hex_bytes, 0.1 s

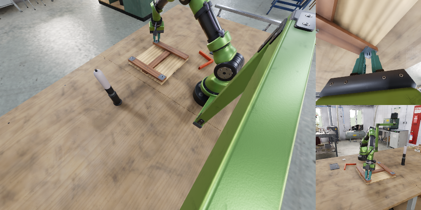R -10 475 820, -2 96 28, -100 0 -8, 20. Camera 527, 0 88 47, 100 0 0

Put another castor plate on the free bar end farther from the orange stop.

7F67FB7E3800800800C7D
